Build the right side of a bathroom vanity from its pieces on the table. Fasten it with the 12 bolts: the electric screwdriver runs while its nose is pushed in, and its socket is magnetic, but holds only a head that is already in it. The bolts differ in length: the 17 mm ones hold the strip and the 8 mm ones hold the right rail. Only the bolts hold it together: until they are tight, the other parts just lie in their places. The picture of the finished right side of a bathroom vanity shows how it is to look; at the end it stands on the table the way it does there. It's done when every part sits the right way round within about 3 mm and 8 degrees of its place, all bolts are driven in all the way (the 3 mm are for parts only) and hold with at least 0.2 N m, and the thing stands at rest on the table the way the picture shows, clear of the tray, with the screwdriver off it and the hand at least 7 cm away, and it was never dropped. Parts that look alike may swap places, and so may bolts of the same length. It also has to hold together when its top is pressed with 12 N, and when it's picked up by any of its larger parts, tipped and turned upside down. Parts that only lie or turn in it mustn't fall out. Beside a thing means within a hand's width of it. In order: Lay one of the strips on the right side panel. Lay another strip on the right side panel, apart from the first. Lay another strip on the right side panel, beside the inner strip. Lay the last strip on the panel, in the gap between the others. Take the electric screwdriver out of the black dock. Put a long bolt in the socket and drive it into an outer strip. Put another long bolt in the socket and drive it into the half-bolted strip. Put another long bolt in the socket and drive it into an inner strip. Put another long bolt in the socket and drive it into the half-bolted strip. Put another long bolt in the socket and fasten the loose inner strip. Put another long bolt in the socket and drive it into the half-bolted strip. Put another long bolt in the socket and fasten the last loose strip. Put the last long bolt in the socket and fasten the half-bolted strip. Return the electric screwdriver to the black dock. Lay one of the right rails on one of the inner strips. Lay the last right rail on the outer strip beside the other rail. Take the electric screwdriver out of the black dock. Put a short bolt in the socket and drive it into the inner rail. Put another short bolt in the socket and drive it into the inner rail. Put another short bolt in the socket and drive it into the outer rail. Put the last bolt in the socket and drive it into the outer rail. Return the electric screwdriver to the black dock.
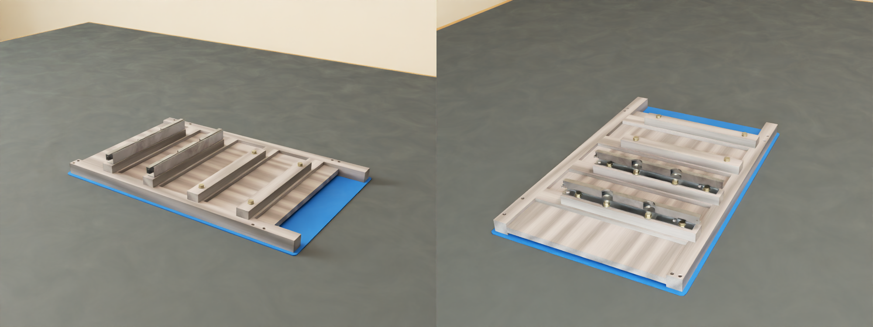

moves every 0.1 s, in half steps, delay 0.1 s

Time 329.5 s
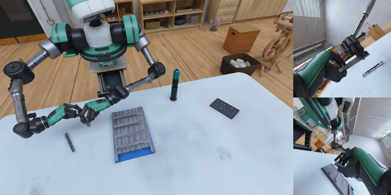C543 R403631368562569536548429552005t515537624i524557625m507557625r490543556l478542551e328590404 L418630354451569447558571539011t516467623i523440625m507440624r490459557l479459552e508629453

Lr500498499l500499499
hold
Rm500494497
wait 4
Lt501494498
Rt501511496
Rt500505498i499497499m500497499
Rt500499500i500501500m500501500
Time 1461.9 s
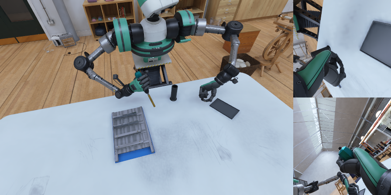C543 R499602410583470547523442422000t536565602i520536571m506535571r491529568l479528567e389611453 L576650397466561429554450432000t518460606i519447608m507457570r490459562l478460556e629583488

R538494527485492489500 L467494494464506510500
R539494525485492489500 L467494494464504510500
R541494527488492489500m500510484 L469494493465504508500
R541496527488492489500 L467496491465504508500
R541494527485492489500 L467496491464504510500
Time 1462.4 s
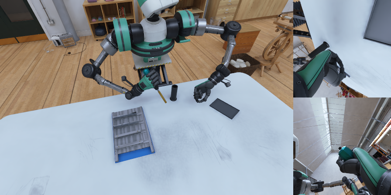C543 R508601416577468556522432430000t536565602i520536571m506535571r491529568l479528567e399623449 L568648394460536416555436446000t518460606i519447608m507457570r490459562l478460556e630585494

R539494525485492489500 L468496490464504510500
R539494525485492489500 L467494491463504507500
R539496525487492491500 L466494490463506507500
R539496523487492491500m499510484 L466494490465506508500
R536500517488494492500 L467496488465504508500
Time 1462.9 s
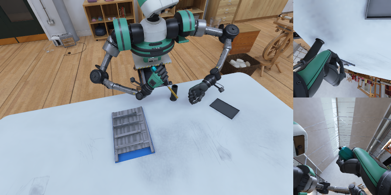C543 R519600424568467566519422441000t536565602i520536571m506535571r491529568l479528567e411631445 L559645391454501411559426468000t518460606i519447608m507457570r490459562l478460556e629590495

R534506507491496495500t497509495 L466494490465504508500
R531512499494498497500 L469492493469504507500
R525516493 L475486501480502504500
R521514492497500500500 L480482506
R514510494 L488488508497500500500
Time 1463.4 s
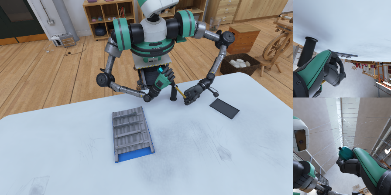C543 R527603425564467569517418445000t536565603i520536571m505535571r491529568l479528567e421635442 L551643389452479415563424484000t518460606i519447608m507457570r490459562l478460556e626601496

R510506495 L494496503
hold
Rm500510484
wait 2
R500498503497500500500t498509494r499513482
hold
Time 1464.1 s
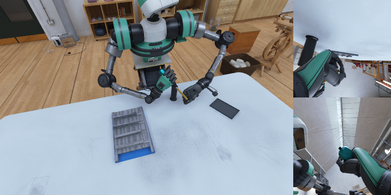C543 R529605423564467569517418445000t536565603i520536571m505535571r491529568l479528567e423636441 L550641390452477415563424485000t518460606i519447608m507457570r490459562l478460556e627601496

R500498500i502507483
hold
R500498500
Rt498509494l498511481
hold
hold
hold
Rl499511481
Ri501507483
Rr498513482
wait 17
Rt497509495l498510481
hold
hold
hold
Lt501498499i501503498
Ri501507482 Lt501495498i501505497m500499498r500500499l500500499
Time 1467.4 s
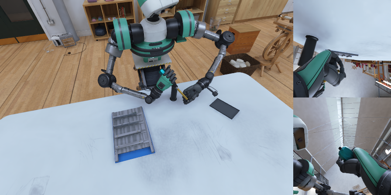C543 R529605423564467569517418446000t536565603i520536571m505535571r491529568l479528567e424636440 L550641390452478415563424485000t518460606i519447608m507457570r490459562l478460556e627601496

Lt501494497m500500497r500500497l500499498
Rl499511480
Rt497510494 Li501506496m500500497l501499498
Rm500510484 Lm500500497r500499497l500499498
L500498500501500501500
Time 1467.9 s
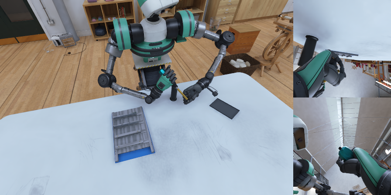C543 R529605423564467569517418446000t536565603i520536571m505535571r491529568l479528567e424636440 L550641390452478415563424485000t518459606i519447608m507456566r490459559l478459554e627601496

L499496501506500505500m500499498l500500498e503492497
Rt498510493 L499494504507500510500r499499499
L499492504509500511500m500499499
L497492506509502511500
L496492504509502511500r500499499
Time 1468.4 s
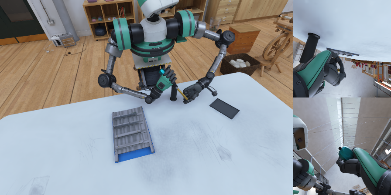C543 R529605423564467569517418446000t536565603i520536571m506535571r491529568l479528567e424636440 L550641391453479414567428482000t518459606i520447608m507455563r490458557l478458551e627600496

L496494504506500508500
L496494504504500504500
L494496503
L496496499
hold
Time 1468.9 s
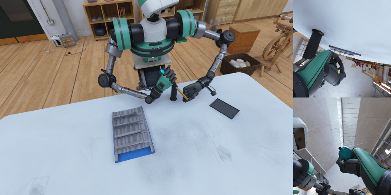C543 R529605423564467569517418446000t536565602i520536571m506535571r491529568l479528567e424636440 L549639392454481413571433477000t518459606i520447608m507455563r490457556l478459551e627599496

L497498500
hold
L497498500
hold
L497500500
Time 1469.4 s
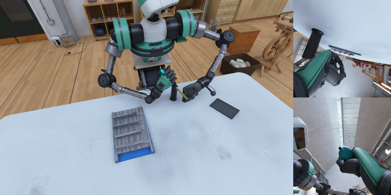C543 R529605423564467569517418446000t536565602i520536571m506535571r491529568l479528567e424636440 L548639391454481413571433477000t518459606i520447608m507455563r490457556l478459551e627599496

L497500500503500497500
L496498502510498490500
L499496501518496484500
L499496501521496481500
L501494501521500481500
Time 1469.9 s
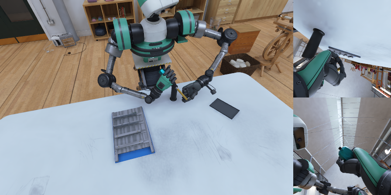C543 R529605423565468569517418446000t536565602i520536571m506535571r491529568l479528567e423636441 L548639391454489412567431474000t518459606i520447607m507455563r490457556l478459551e628594493

Rl499511481 L501494501522510479500
Ri501507483 L501496501526518481500
L503498500526522481500
L501498499525522482500
L499498499525522482500
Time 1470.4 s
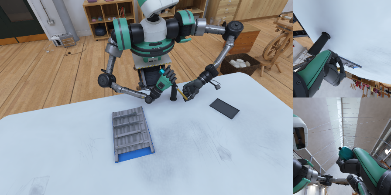C543 R529605423565468569517418446000t536565602i520536571m506535571r491529568l480528567e423636441 L548640392446515417551427454000t518459606i520447607m507455563r490457556l478459551e629582485

L499498499526522483500
L499498499525522482500
L498496496525522482500
L498496496525524482500
L500496497525524482500
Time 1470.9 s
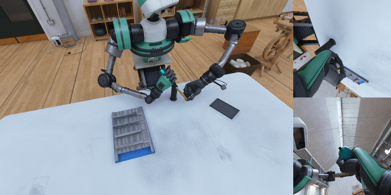C543 R529605423564467569517418445000t536565602i520536571m506535571r491529568l480528567e423636441 L548641392437539433530433433000t518459606i520447607m507455563r490457556l478459551e625577474

L500496497525522482500
Rl498511481 L501496499525522482500
L499498499523524481500
L499500499523524481500
Rt498509494 L497500497522524482500
